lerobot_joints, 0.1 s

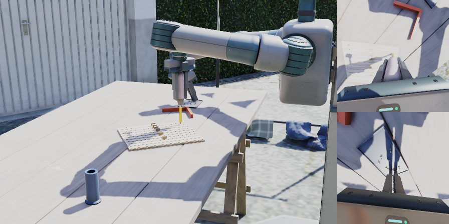R joints 81 44 -92 81 78 -103 164, 620 -418 19, -24 -33 -91, 81 -59 0, 5. L joints 100 15 -100 100 -81 81 46, 557 -12 137, 0 0 -100, -62 -78 0, 35. Torso joints 618. Base. Camera -41 1696 618, 34 -89 -29, -94 -35 -2
{"right_j1.pos": 80.5, "right_j2.pos": 43.8, "right_j3.pos": -92.2, "right_j4.pos": 81.5, "right_j5.pos": 77.9, "right_j6.pos": -103.5, "right_j7.pos": 164.4, "right_grip.pos": 4, "left_j1.pos": 100.3, "left_j2.pos": 14.8, "left_j3.pos": -99.8, "left_j4.pos": 100.3, "left_j5.pos": -81.3, "left_j6.pos": 81.4, "left_j7.pos": 45.5, "left_grip.pos": 28, "t1.pos": 618.0, "forward.pos": 0.0, "left.pos": 0.0, "turn_left.pos": 0.0}

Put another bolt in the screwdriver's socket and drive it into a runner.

{"right_j1.pos": 80.4, "right_j2.pos": 43.7, "right_j3.pos": -92.2, "right_j4.pos": 81.4, "right_j5.pos": 77.7, "right_j6.pos": -103.3, "right_j7.pos": 164.3, "right_grip.pos": 6, "left_j1.pos": 100.5, "left_j2.pos": 15.2, "left_j3.pos": -99.7, "left_j4.pos": 101.0, "left_j5.pos": -81.5, "left_j6.pos": 81.3, "left_j7.pos": 45.9, "left_grip.pos": 0, "t1.pos": 618.0, "forward.pos": 0.0, "left.pos": 0.0, "turn_left.pos": 0.0}
